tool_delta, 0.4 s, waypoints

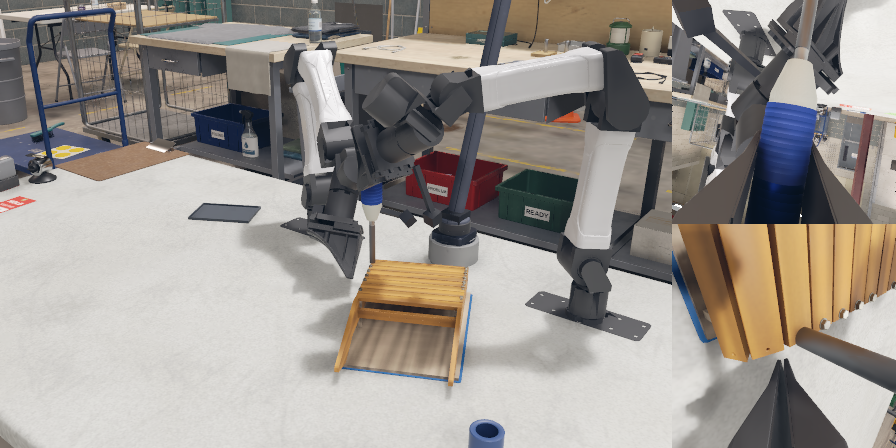R 17 576 1162, -22 77 -60, -10 -63 -77, 3. L 53 404 1153, -48 48 73, -83 2 -56, 37. Camera 618, -1 38 92, 100 2 0

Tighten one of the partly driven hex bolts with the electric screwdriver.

L498499499500500500490
